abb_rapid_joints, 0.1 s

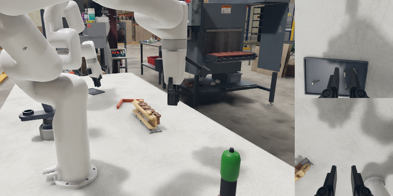R joints 40 -37 -36 145 -23 68 55, 379 -340 979, 1 0 -100, -60 -80 0, 26. L joints -57 -2 5 156 16 17 -36, 293 629 821, 17 10 -98, 50 -86 0, 16. Camera 37 -1019 1201, 34 90 -29, 94 -35 -1
T_ROB_R: MoveAbsJ [39.6,-37.1,-35.9,145.1,-22.6,67.6,55.0], vmax, fine, tool0;
T_ROB_R: g_MoveTo 26.0;
T_ROB_L: MoveAbsJ [-57.0,-2.4,5.1,155.8,15.5,16.8,-36.3], vmax, fine, tool0;
T_ROB_L: g_MoveTo 16.5;

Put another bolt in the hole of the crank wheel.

T_ROB_L: MoveAbsJ [-56.9,-1.7,5.1,156.0,15.9,16.0,-36.5], vmax, fine, tool0;
T_ROB_L: g_MoveTo 11.5;
